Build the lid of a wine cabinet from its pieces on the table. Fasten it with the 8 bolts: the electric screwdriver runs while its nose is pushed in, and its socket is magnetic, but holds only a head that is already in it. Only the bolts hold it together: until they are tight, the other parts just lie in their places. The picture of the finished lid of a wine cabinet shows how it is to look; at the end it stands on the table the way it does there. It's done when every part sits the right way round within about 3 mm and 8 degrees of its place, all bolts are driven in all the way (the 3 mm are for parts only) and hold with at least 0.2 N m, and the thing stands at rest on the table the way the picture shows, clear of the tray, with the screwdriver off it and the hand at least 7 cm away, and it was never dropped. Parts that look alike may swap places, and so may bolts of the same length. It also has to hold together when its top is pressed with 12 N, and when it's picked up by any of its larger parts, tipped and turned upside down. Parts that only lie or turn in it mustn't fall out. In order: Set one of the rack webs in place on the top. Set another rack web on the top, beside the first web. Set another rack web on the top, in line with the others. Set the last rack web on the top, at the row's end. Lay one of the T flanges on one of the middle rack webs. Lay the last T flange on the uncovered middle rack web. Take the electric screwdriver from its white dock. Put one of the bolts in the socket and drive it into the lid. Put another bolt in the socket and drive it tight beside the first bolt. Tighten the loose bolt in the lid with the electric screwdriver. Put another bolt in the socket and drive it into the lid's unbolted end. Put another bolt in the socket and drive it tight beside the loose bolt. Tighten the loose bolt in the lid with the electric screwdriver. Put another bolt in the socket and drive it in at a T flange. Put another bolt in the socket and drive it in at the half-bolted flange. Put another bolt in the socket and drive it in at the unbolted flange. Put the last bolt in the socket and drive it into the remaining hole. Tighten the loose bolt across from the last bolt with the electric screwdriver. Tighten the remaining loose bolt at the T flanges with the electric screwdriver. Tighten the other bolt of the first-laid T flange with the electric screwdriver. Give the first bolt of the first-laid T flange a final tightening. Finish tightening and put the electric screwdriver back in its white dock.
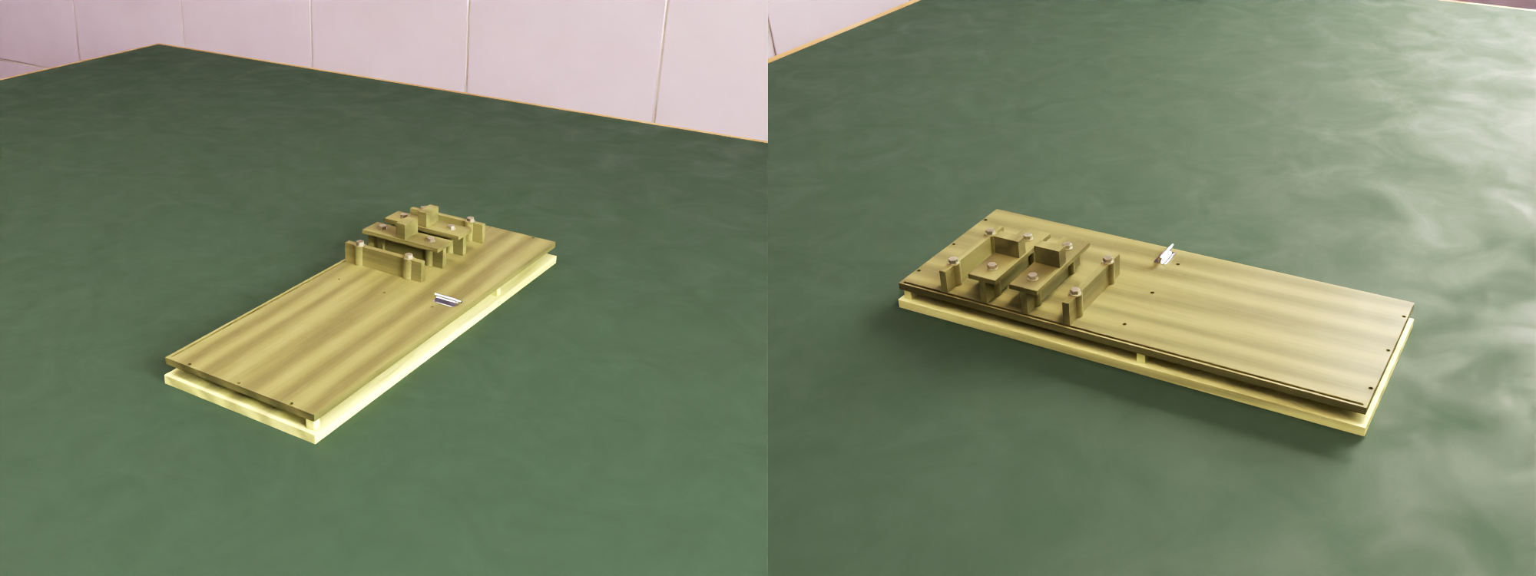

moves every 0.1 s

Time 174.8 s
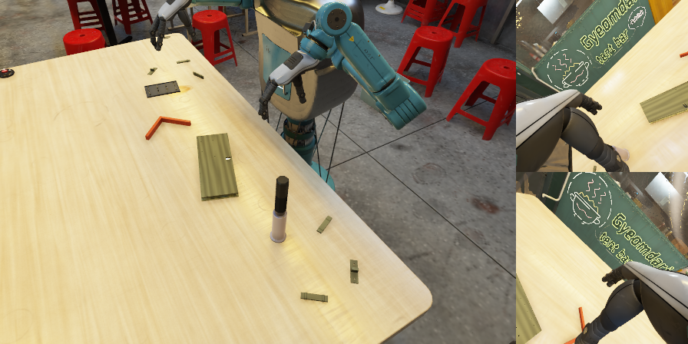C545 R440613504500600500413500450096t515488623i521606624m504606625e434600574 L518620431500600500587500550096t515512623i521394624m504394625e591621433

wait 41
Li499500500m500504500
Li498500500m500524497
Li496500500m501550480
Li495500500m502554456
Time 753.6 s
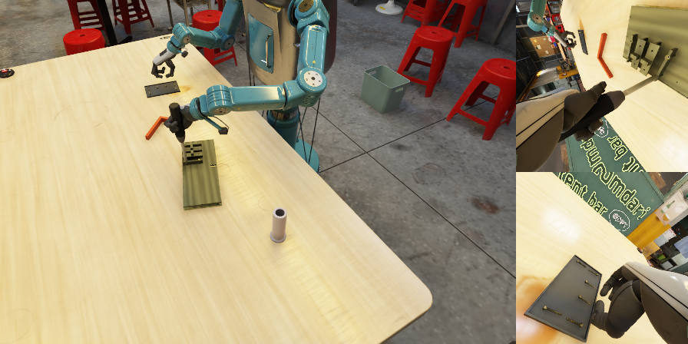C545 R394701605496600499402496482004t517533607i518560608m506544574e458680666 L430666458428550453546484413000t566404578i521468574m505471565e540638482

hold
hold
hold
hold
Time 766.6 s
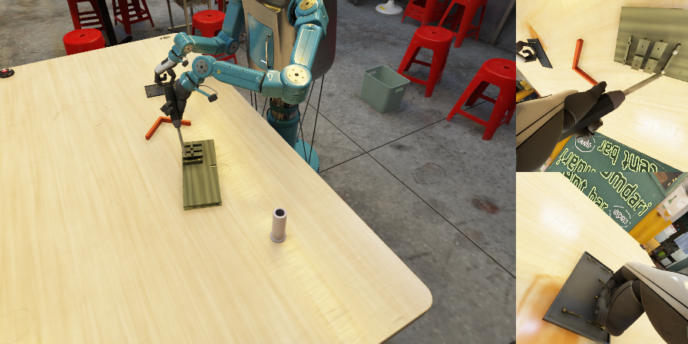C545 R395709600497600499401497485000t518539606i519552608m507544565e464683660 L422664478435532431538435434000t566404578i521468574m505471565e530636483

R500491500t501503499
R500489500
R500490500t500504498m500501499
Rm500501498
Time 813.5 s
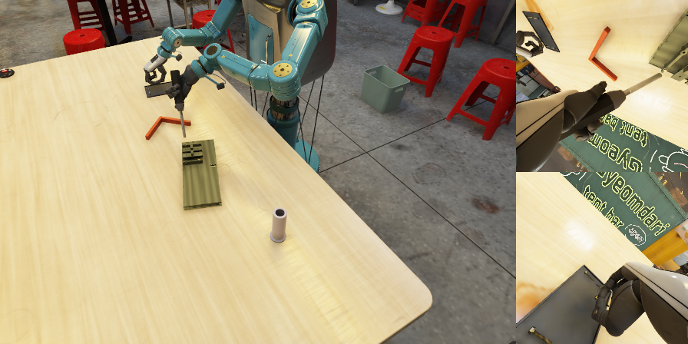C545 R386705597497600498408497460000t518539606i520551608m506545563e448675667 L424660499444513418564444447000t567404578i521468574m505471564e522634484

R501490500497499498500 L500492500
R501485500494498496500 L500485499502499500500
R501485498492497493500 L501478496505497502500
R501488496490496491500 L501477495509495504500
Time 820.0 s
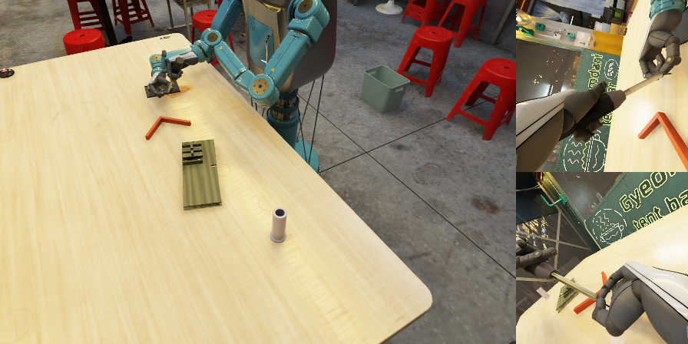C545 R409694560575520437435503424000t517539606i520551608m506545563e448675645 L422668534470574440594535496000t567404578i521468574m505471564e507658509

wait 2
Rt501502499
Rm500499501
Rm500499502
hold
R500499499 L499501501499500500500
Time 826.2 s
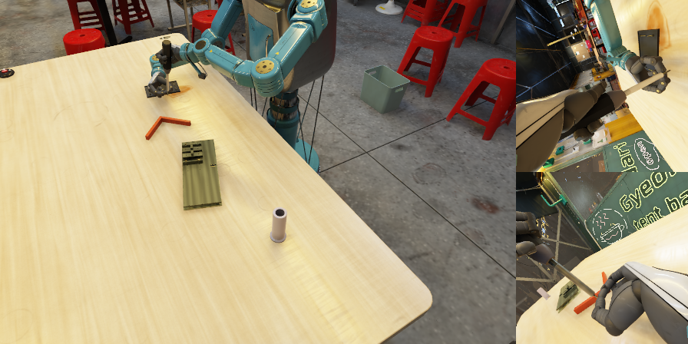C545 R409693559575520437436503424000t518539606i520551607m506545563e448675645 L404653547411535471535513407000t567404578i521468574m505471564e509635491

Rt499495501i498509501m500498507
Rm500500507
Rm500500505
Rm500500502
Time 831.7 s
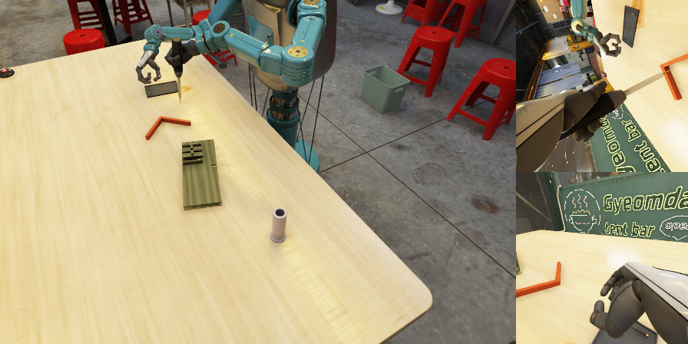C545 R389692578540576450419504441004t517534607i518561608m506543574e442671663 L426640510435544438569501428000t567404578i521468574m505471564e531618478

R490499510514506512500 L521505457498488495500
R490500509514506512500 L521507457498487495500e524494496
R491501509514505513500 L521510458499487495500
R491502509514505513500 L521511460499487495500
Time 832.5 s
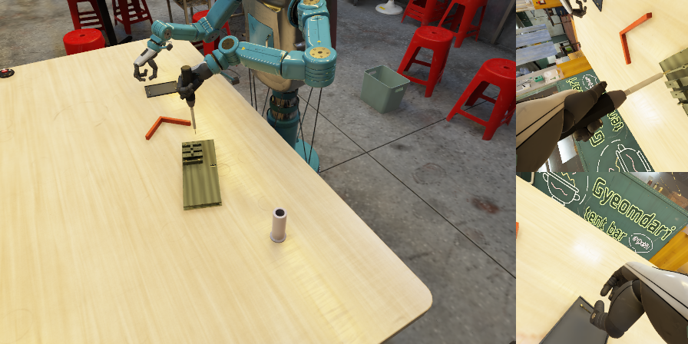C545 R381695586502598482411493455004t517534607i518561608m506543574e441670664 L442650478466546418589488456000t567404578i521468574m505471564e545618477

R497514502511505511500 L502519496500495498500
R499516501509503508500 L501514499
R500511500505502504500 L500507500
R501504500
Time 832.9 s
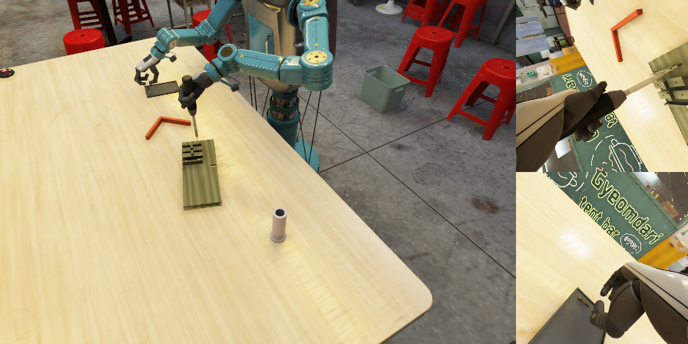C545 R379700587489599495410488459004t517534607i518561608m506543574e442671662 L443657477470546417591487460000t567404578i521468574m505471564e544621477

hold
hold
hold
hold
hold
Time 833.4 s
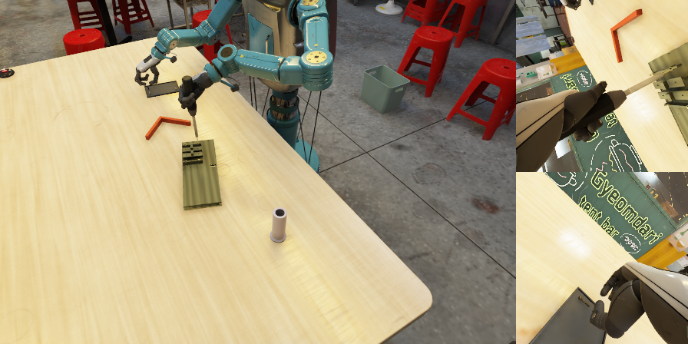C545 R379700587489599495409488459004t517534607i518561608m506543574e443672662 L443657477470546417591487460000t567404578i521468574m505471564e544621477

hold
hold
hold
hold
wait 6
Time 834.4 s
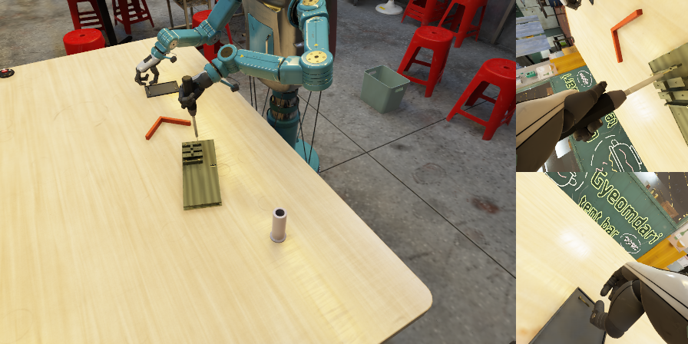C545 R379700587489599495409488459004t517534607i518561608m506543574e442672662 L443657477470546417591487460000t567404578i521468574m505471564e544621477

hold
hold
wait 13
L500501501
L500503501
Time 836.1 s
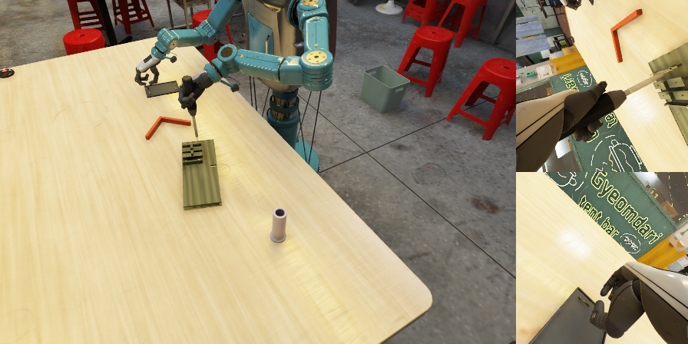C545 R379700587489599495409488459004t517534607i518561608m506543574e442672662 L443657477470546417591487460000t567404578i521468574m505471564e544621477

L500503501
L500502501
L500501501
L500502501
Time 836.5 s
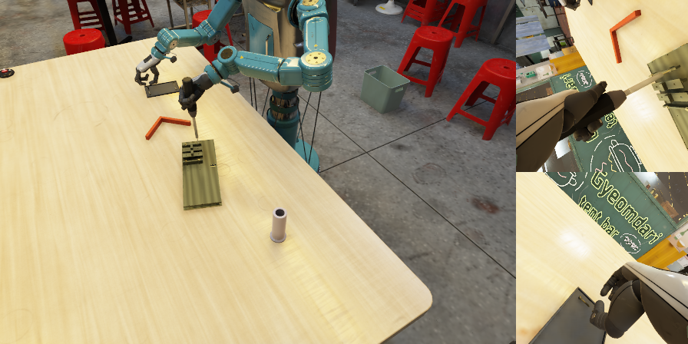C545 R379700587489599495409488459004t517534607i518561608m506543574e442672662 L443658477470546417591487460000t567404578i521468574m505471564e544622477

hold
L500502501
L500502500
hold
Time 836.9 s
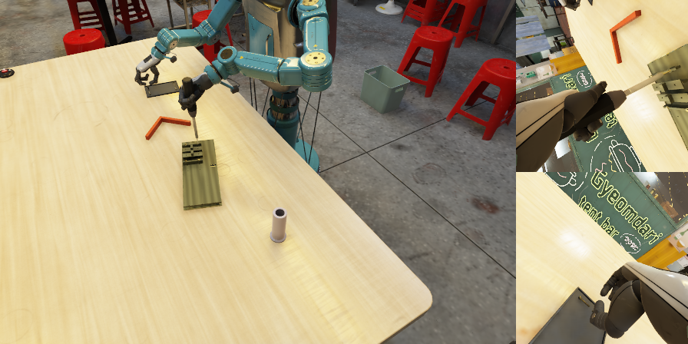C545 R379700587489599495409488459004t517534607i518561608m506543574e443672662 L443658477470547417591487460000t567404578i521468574m505471564e544622477

hold
hold
hold
L501501500
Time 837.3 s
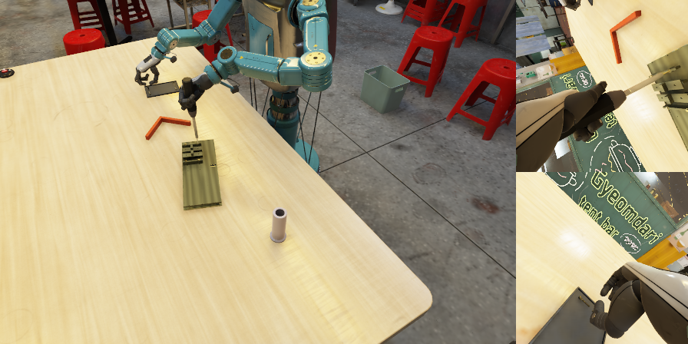C545 R379700587489599495409488459004t517534607i518561608m506543574e443672662 L443658477470547417591487460000t567404578i521468574m505471564e544622477

L501499500
L501497500e500496499
hold
L500498500
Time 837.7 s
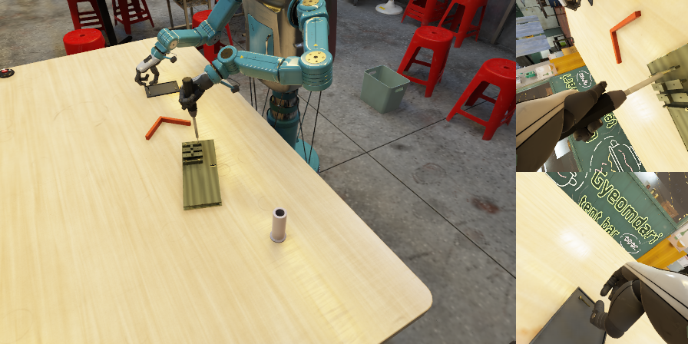C545 R379700587489599495409488459004t517534607i518561608m506543574e442672662 L443658477470547417591487460000t567404578i521468574m505471564e544621477

L500499500
L500500500
L499501500
L499501500
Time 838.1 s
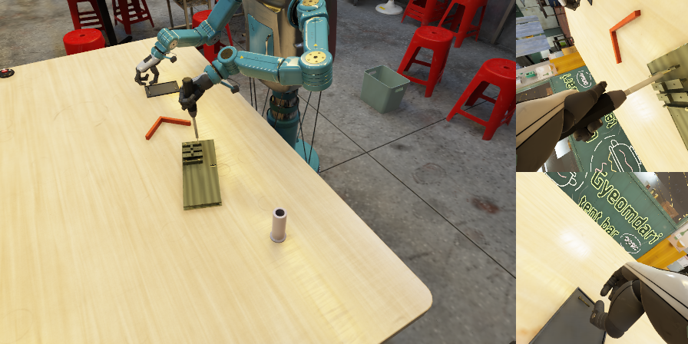C545 R379700587489599495409488459004t517534607i518561608m506543574e442672662 L443658477470546417591487460000t567404578i521468574m505471564e544621477

L500501500
hold
hold
hold
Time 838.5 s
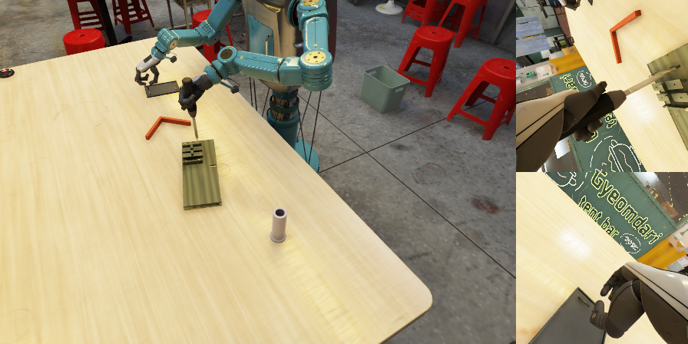C545 R379700587489599495409488459004t517534607i518561608m506543574e442672662 L443658477470547417591487460000t567404578i521468574m505471564e544621477

hold
hold
L500499500
L500498500
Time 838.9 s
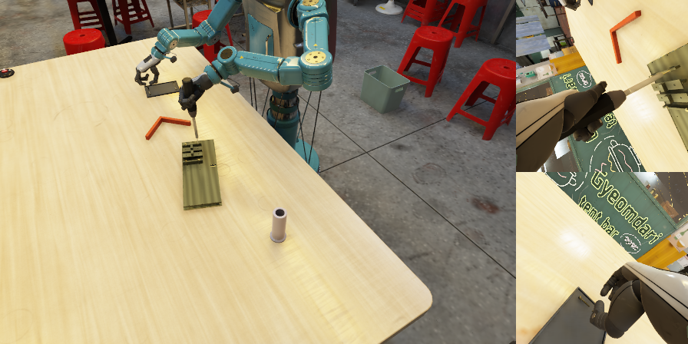C545 R379700587489599495409488459004t517534607i518561608m506543574e442672662 L443658477470547417591487460000t567404578i521468574m505471564e544621477

L500497501
hold
hold
hold
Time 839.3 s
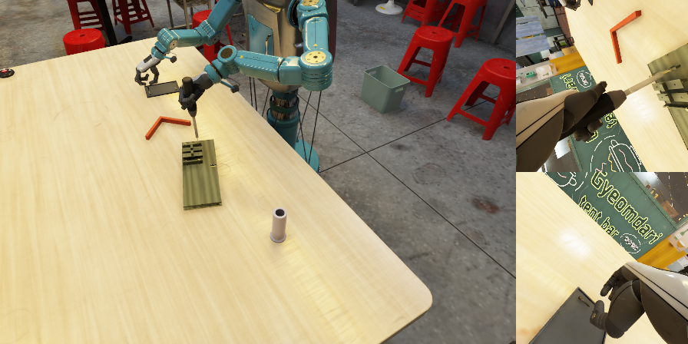C545 R379700587489599495409488459004t517534607i518561608m506543574e442672662 L443658477470547417591487460000t567404578i521468574m505471564e544621477

L500499500
hold
hold
hold
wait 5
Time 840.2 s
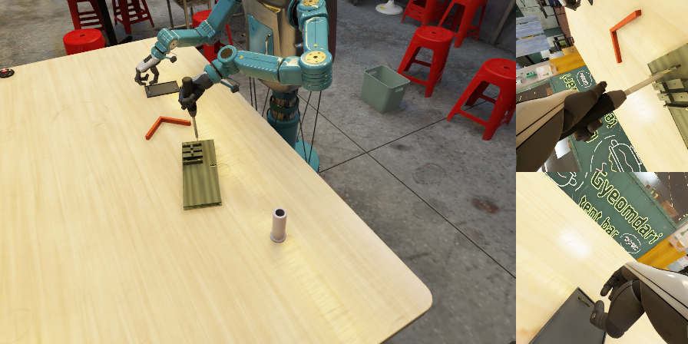C545 R379700587489599495409488459004t517534607i518561608m506543574e442672662 L443658477470546417591487460000t567404578i521468574m505471564e544621477

hold
hold
hold
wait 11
L500499501
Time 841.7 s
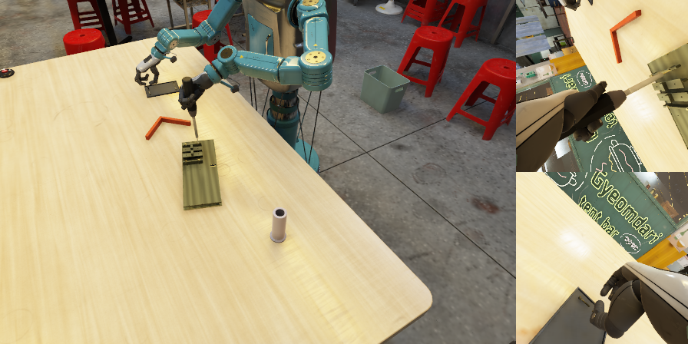C545 R379700587489599495409488459004t517534607i518561608m506543574e442672662 L443658477470546417591487460000t567404578i521468574m505471564e544621477

L499499502
L499500502
L500501500
L500502499
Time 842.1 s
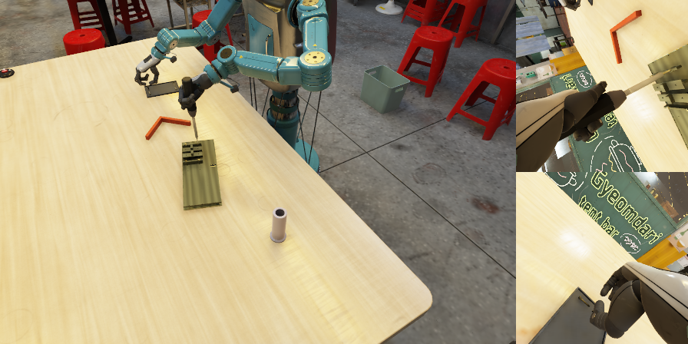C545 R379700587489599495409488459004t517534607i518561608m506543574e442672662 L443658477470546417591487460000t567404578i521468574m505471564e543621477

hold
L500501501
hold
hold
hold
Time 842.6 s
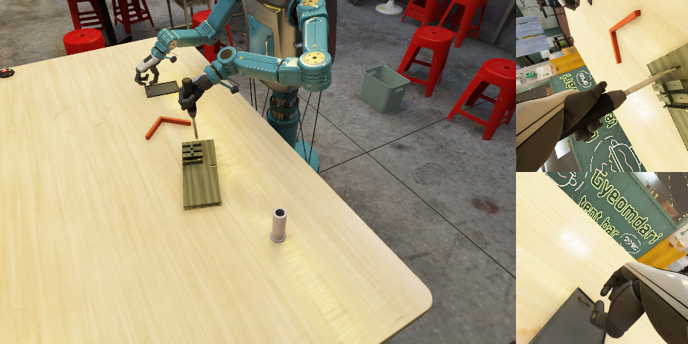C545 R379700587489599495409488459004t517534607i518561608m506543574e442672662 L443659477470546417591487460000t567404578i521468574m505471564e543622477

hold
hold
hold
hold
hold
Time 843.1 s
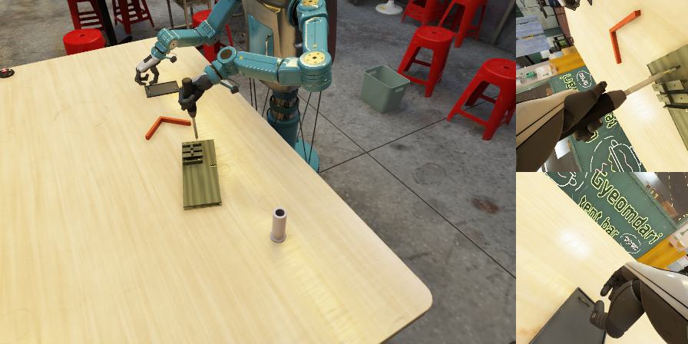C545 R379700587489599495409488459004t517534607i518561608m506543574e442672662 L443659477470546417591487460000t567404578i521468574m505471564e543622477

hold
hold
L500502500
L500505499
L500507499
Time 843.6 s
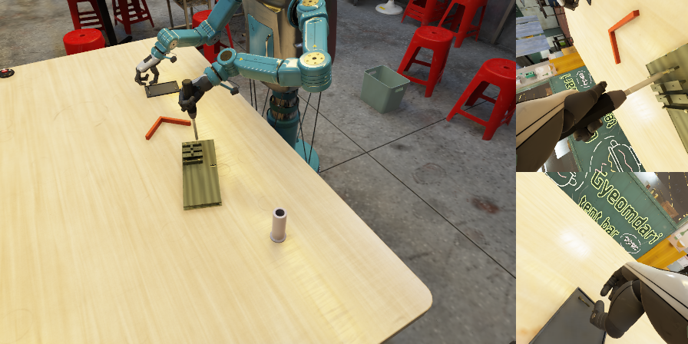C545 R379700587489599495409488459004t517534607i518561608m506543574e442672662 L443660477470547417591487460000t567404578i521468574m505471564e543622477

L500506500
L501505500
L501504500
hold
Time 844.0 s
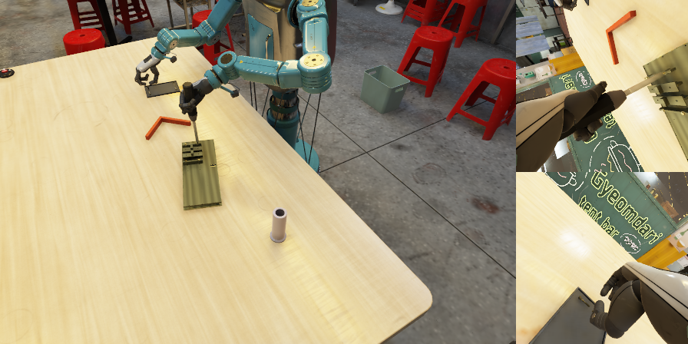C545 R379700587489599495409488459004t517534607i518561608m506543574e442672662 L443663477470547417591487460000t567404578i521468574m505471564e543623477

L500501500
hold
L500501500
L500501501
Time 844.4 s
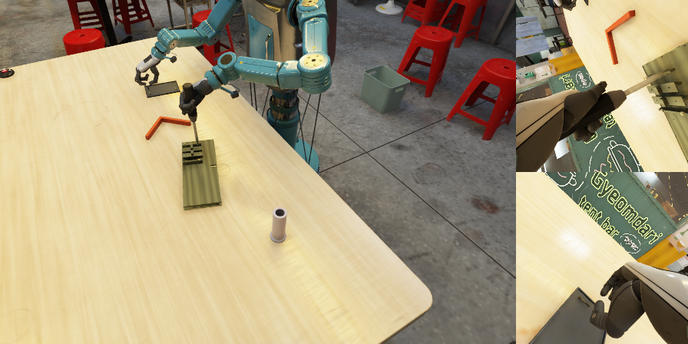C545 R379700587489599495409488459004t517534607i518561608m506543574e442672662 L443663477470547417591487460000t567404578i521468574m505471564e543623477

L500501501
hold
hold
hold
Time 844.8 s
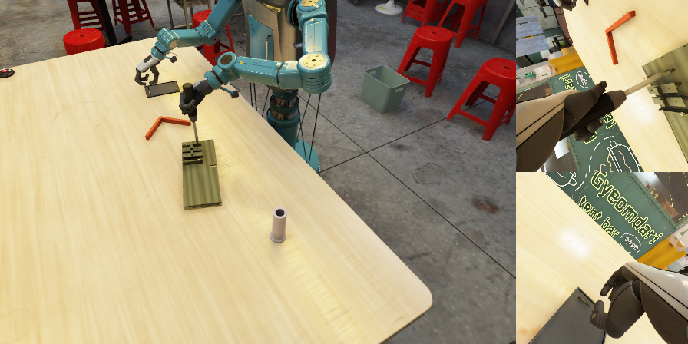C545 R379700587489599495409488459004t517534607i518561608m506543574e442672662 L443663477470547417591487460000t567404578i521468574m505471564e543624477

hold
hold
hold
hold
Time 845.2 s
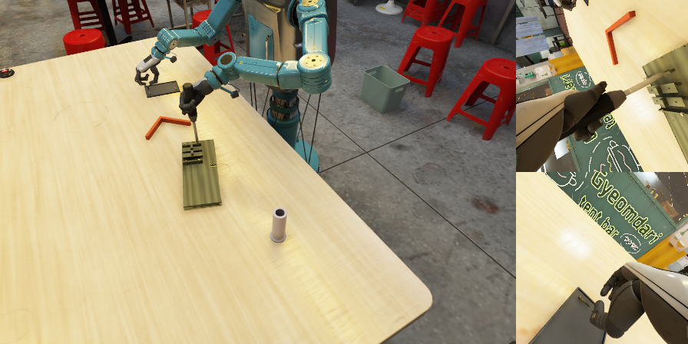C545 R379700587489599495409488459004t517534607i518561608m506543574e442672662 L443663477470547417591487460000t567404578i521468574m505471564e543624477

hold
hold
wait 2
L500502499
L501503498
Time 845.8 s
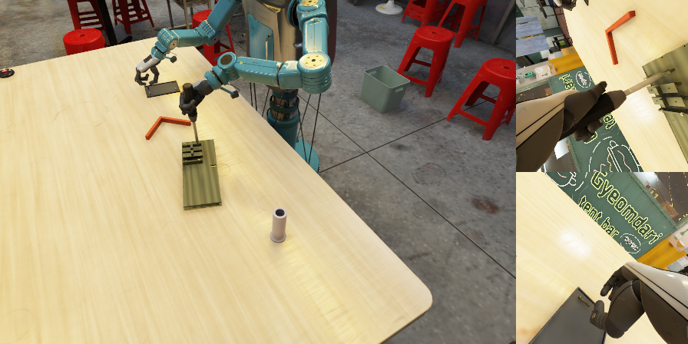C545 R379700587489599495409488459004t517534607i518561608m506543574e442672662 L443663477470547417591487460000t567404578i521468574m505471564e543624478

L501504499
L500505499
L500505499
L500505500
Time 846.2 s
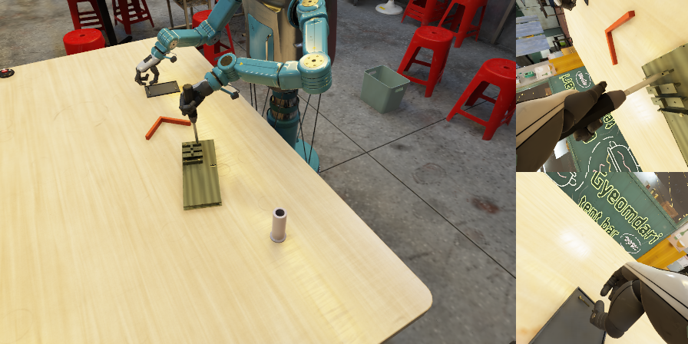C545 R379700587489599495409488459004t517534607i518561608m506543574e442672662 L443664477470547417591487460000t567404578i521468574m505471564e543624478

L501505500
hold
hold
hold
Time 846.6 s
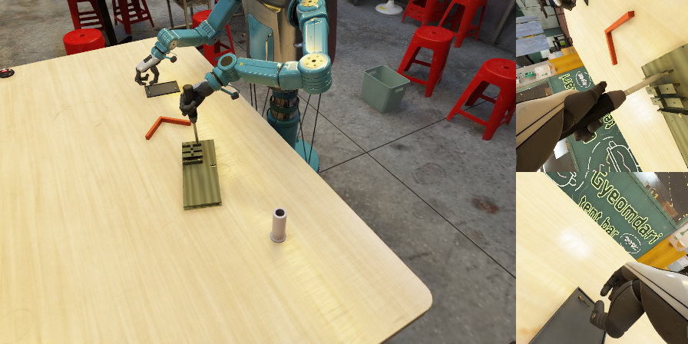C545 R379700587489599495409488459004t517534607i518561608m506543574e442672662 L443664477470547417591487460000t567404578i521468574m505471564e544624478

L500504499
hold
L500504500
hold
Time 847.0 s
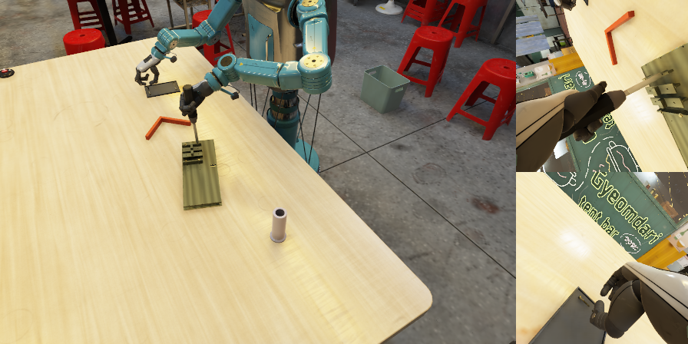C545 R379700587489599495409488459004t517534607i518561608m506543574e442672662 L443664476470547417591487460000t567404578i521468574m505471564e543624478

L500504501
hold
hold
L501504500
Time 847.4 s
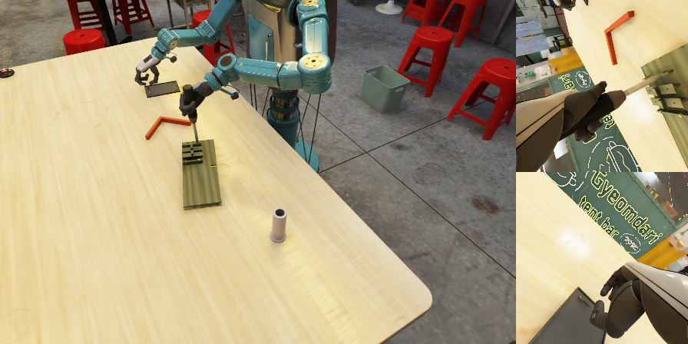C545 R379700587489599495409488459004t517534607i518561608m506543574e442672662 L443664477470547417591487460000t567404578i521468574m505471564e543624478

hold
hold
L500505500
hold
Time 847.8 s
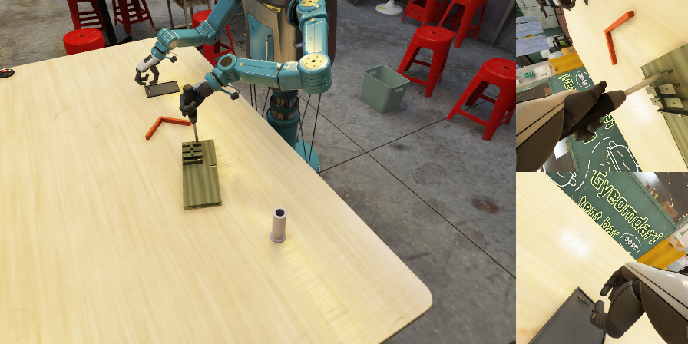C545 R379700587489599495409488459004t517534607i518561608m506543574e442672662 L443665477470547417591487460000t567404578i521468574m505471564e543624478

hold
hold
hold
hold
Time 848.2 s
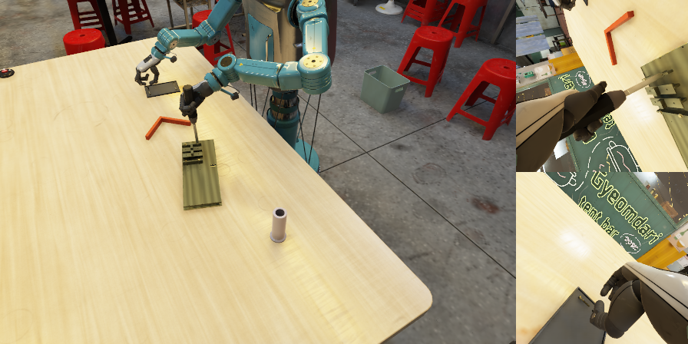C545 R379700587489599495409488459004t517534607i518561608m506543574e442672662 L443665477470547417591487460000t567404578i521468574m505471564e543624478

hold
hold
hold
hold
